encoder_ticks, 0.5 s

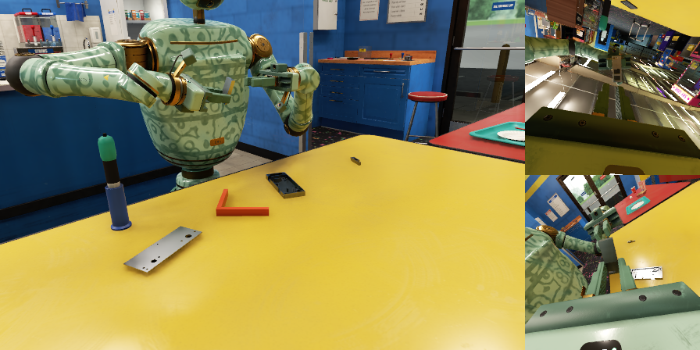R joints 95 71 -89 109 -34 64 -85, 454 -170 286, -6 97 -22, 95 -1 -32, 22. L joints 41 10 -27 116 105 -68 -14, 447 -67 309, 4 -100 4, 100 4 -6, 13. Torso joints 251. Base. Camera 1205 -682 411, -72 61 -35, 65 76 -3
3124,2853,1040,3285,1665,2781,1080,22,2518,2164,1736,3372,3244,1280,1892,13,251,0,0,2048

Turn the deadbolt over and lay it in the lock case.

3077,2813,1069,3310,1757,2708,884,12,2500,2139,1743,3368,3235,1304,1875,13,252,0,0,2048
